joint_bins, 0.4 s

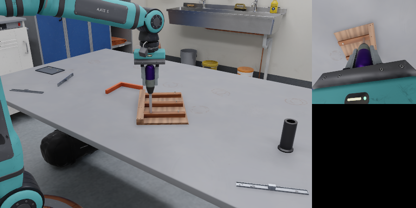R joints -4 -6 111 0 75 -54, 584 32 153, 0 -1 -100, -84 54 0, 35. Base. Camera 40 -858 526, 49 77 -41, 84 -54 -1

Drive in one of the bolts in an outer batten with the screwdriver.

128 128 128 128 128 128 57 128 128 128
